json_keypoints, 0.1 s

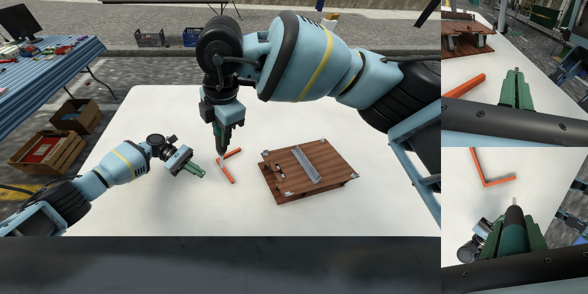R 435 -2 300, 0 -1 -100, -86 -50 0, 33. L 436 70 101, -50 -85 -15, -86 50 0, 2. Base. Camera 159 0 605, 62 0 -78, 0 -100 0
{"right": {"points": [435.1, -1.0, 419.7, 457.9, 11.2, 299.6, 412.5, -15.4, 299.8]}, "left": {"points": [496.0, 172.7, 119.0, 426.7, 75.7, 101.2, 445.7, 64.6, 101.3]}, "base": [0.0, 0.0, 0.000]}

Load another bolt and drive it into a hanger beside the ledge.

{"right": {"points": [433.6, 41.5, 420.7, 443.2, 46.1, 300.7, 425.1, 35.5, 300.7]}, "left": {"points": [495.9, 172.7, 119.3, 426.0, 76.1, 101.4, 446.2, 64.3, 101.4]}, "base": [0.1, -0.2, 0.000]}
